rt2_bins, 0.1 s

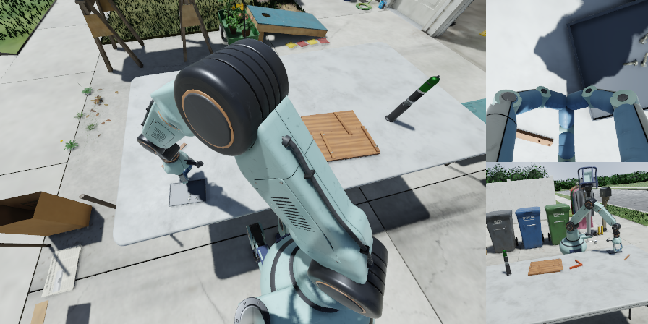R 363 362 31, 0 0 -100, -62 79 0, 1, tips 0 -9 132, 7 3 132, -8 4 132. Base. Head -14 62. Camera 41 194 650, 46 -11 -88, -24 -97 0

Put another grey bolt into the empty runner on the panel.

0 130 128 128 128 128 158 255 128 128 128 128 128 128 128 128 128 128 128 128 128 128
